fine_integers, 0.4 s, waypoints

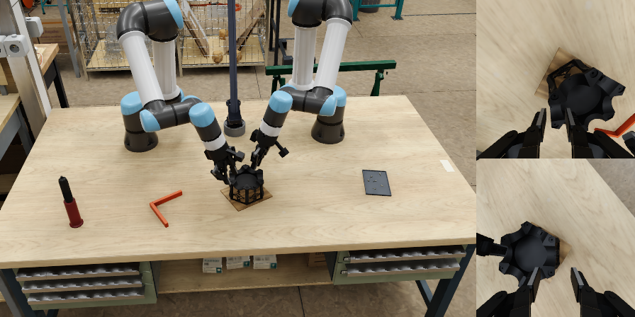R 484 -41 143, -2 32 -95, 84 -51 -19, 46. L 388 64 118, -1 -29 -96, 83 -53 16, 29. Camera 1720 -78 1168, -79 4 -61, 6 100 -1
48444,-4081,14320,-24938,-13652,-1970,4612,38845,6391,11846,25402,13526,-2064,2890

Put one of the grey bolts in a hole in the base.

53049,-17271,20929,-25532,-14150,-1463,4604,38817,6710,14369,25545,13431,-1972,2890
